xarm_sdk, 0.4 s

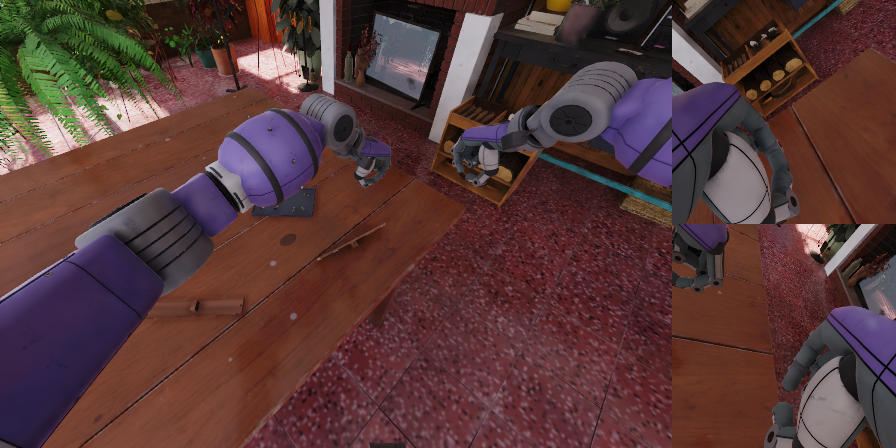R 571 -297 133, 0 0 -100, 98 21 0, 5, tips 17 33 107, 18 61 108, 7 44 74, -10 40 66. L 632 -128 77, 4 -5 -100, -61 79 -7, 0, tips 18 -40 105, 19 -53 107, 7 -45 63, -10 -43 56. Base. Head -5 50. Camera 182 -7 479, 64 -5 -77, -8 -100 0
right.set_servo_cartesian([571.3, -296.9, 133.4, 179.9, 0.1, 102.1])
right.set_gripper_position(43)
right.move_thumb(17.2, 32.7, 106.5)
right.move_index(18.2, 61.2, 108.3)
right.move_middle(6.6, 43.9, 73.9)
right.move_ring(-9.9, 40.2, 66.1)
left.set_servo_cartesian([632.5, -127.5, 76.9, -176.2, 0.3, -142.6])
left.set_gripper_position(0)
left.move_thumb(17.9, -40.4, 105.5)
left.move_index(19.4, -53.3, 107.3)
left.move_middle(6.6, -44.7, 63.2)
left.move_ring(-10.1, -43.0, 55.6)
base.move(0.0, 0.0, 0.0)
head.move(-4.8, 50.0)

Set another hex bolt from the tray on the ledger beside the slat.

right.set_gripper_position(40)
right.move_thumb(17.3, 33.0, 106.9)
right.move_index(18.1, 61.2, 108.2)
right.move_middle(6.6, 44.0, 74.1)
right.move_ring(-9.9, 40.3, 65.6)
left.move_thumb(18.6, -44.1, 104.0)
left.move_index(20.0, -50.3, 105.0)
left.move_ring(-10.1, -42.1, 56.3)
base.move(-21.3, 50.8, 3.7)
head.move(-4.9, 50.0)
